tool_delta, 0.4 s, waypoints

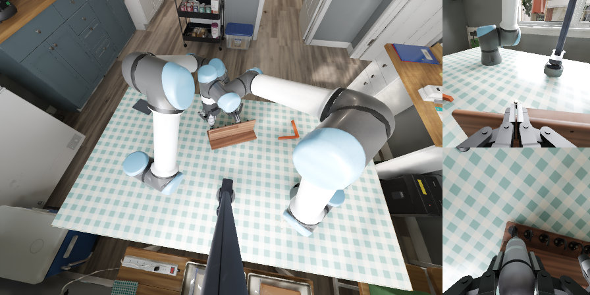R -55 669 495, -1 100 2, 87 0 50, 36. L 89 690 509, 34 37 -86, -93 0 -37, 2. Camera 842, 0 91 42, 100 0 0

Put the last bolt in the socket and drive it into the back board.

R500500504500500500491 L498501507500500500498
